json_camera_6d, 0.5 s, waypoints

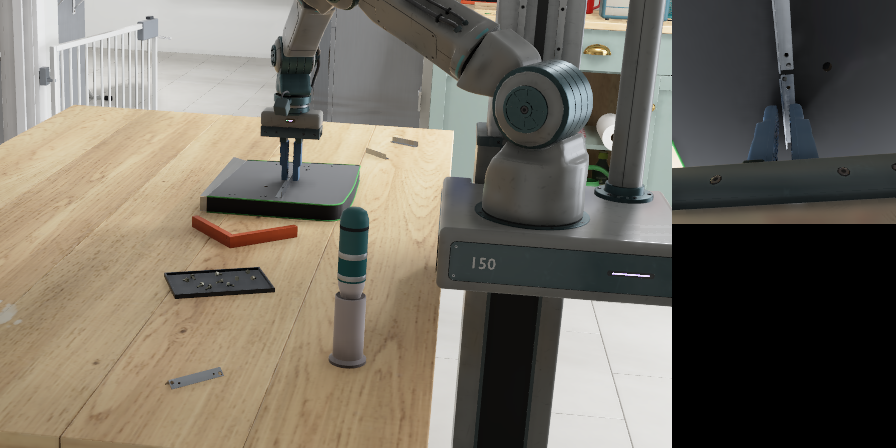R -86 -96 2121, -4 96 29, -99 -7 9, 10. Base. Camera 581, 4 -96 -29
{"arm": {"position": [-0.086, -0.096, 2.121], "rotation": [-0.104, 0.285, -0.953, -0.994, -0.067, 0.089], "gripper": 0.010}, "base": [0.000, 0.000, 0.000]}

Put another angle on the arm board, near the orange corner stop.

{"arm": {"position": [-0.085, -0.121, 2.113], "rotation": [-0.104, 0.286, -0.952, -0.994, -0.067, 0.088], "gripper": 0.010}, "base": [0.000, 0.000, 0.000]}
